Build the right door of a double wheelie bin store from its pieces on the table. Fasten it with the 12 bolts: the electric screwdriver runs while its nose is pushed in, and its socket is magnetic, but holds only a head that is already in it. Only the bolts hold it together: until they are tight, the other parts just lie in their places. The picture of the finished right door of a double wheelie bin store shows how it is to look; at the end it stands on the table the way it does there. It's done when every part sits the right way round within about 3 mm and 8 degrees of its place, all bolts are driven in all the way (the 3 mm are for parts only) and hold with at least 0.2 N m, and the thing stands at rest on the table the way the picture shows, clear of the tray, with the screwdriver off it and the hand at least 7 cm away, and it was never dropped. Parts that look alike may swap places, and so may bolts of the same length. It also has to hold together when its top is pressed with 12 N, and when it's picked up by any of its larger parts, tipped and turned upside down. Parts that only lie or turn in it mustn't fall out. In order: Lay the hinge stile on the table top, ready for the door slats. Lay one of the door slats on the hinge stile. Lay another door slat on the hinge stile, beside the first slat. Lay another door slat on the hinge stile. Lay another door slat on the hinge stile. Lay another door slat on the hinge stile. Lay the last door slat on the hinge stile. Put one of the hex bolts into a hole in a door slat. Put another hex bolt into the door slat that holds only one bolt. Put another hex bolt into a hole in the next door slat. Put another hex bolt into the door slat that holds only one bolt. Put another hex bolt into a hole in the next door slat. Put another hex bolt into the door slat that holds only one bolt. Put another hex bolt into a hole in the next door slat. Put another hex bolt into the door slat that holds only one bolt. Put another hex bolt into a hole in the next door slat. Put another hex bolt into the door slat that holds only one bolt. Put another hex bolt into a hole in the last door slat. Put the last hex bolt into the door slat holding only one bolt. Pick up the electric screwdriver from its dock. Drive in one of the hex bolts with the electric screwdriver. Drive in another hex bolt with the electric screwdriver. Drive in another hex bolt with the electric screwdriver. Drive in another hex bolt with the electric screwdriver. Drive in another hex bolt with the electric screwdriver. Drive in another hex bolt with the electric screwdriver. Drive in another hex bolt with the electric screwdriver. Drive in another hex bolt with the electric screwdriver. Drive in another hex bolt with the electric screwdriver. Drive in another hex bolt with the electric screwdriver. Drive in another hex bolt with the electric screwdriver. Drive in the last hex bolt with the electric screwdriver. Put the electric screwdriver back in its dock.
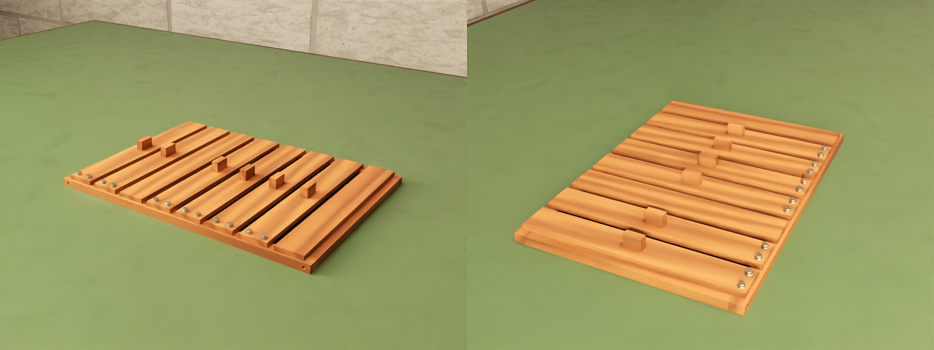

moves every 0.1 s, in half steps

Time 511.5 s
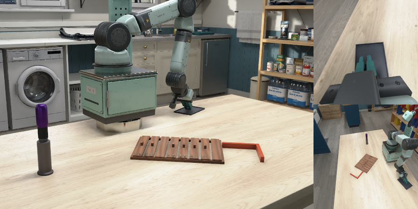C513 R543617713533571562588500453006e529494683

hold
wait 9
R500500502
R500494502
R504486496500504502500
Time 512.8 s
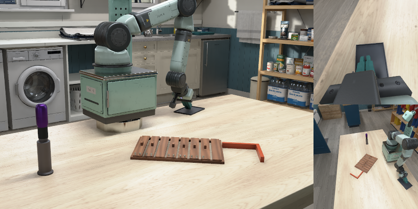C513 R543616713533571562588500453006e529493683

R515474487498508502500e488468493
R530468472494516506500
R547466451487526509500
R560472429483536511500
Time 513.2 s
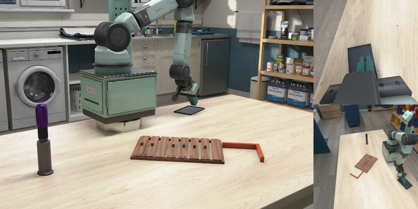C513 R551609704538577552580501440006e527484679

R565484417483540513500
R563494413485540515500e502472464
R559496405485542517500
R553498405487542519500
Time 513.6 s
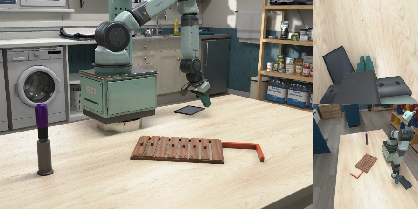C513 R564607685541586530558501418006e527477670

R547502405487542519500
R544502402489542519500
R538504402491540520500
R534504396493542522500
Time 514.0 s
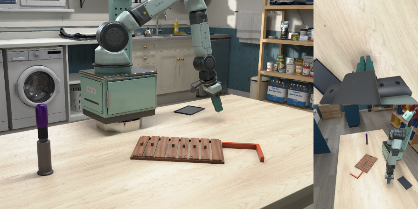C513 R574608663533594510529500404006e531475657

R524504399495540522500
R520504399497540522500
R516502401499540520500
R512500398501540520500
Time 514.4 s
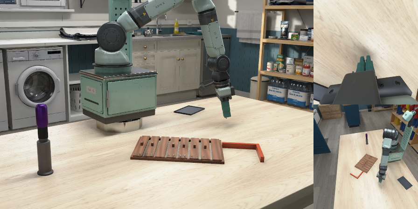C513 R578609641519598500498501400006e535476640

R510500400503538522500
R508500398503538522500
R502502396505540520500
R493502401505538518500
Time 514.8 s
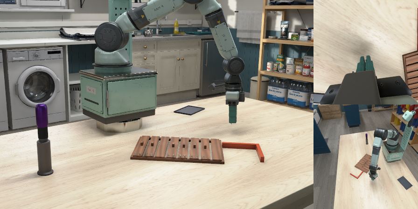C513 R580609618503600500468501405006e536480621

R488498399507538518500
R484496399509538519500
R480498401511538519500
R477500405511538517500
